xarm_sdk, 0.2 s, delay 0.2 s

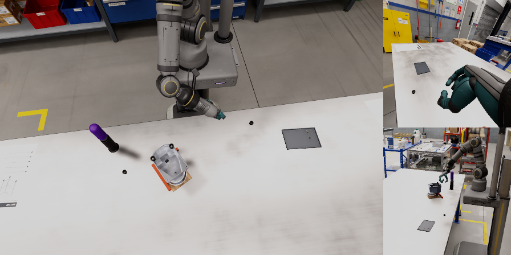R 367 69 228, -33 46 -83, 81 59 0, 6, tips 15 26 90, 15 53 92, 5 37 62. Base. Camera 754 -33 870, -46 0 -89, 9 100 -4
arm.set_servo_cartesian([367.1, 68.6, 228.3, 179.7, -34.3, 126.2])
arm.set_gripper_position(60)
arm.move_thumb(14.7, 26.4, 90.1)
arm.move_index(15.0, 52.9, 91.8)
arm.move_middle(5.1, 36.5, 62.2)
base.move(0.0, 0.0, 0.0)

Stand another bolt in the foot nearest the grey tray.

arm.set_servo_cartesian([376.8, 181.3, 200.9, 179.7, -23.3, 143.5])
arm.move_thumb(14.7, 25.8, 89.8)
arm.move_index(14.8, 52.5, 91.9)
arm.move_middle(5.1, 36.6, 61.7)
base.move(0.1, -0.2, 0.0)
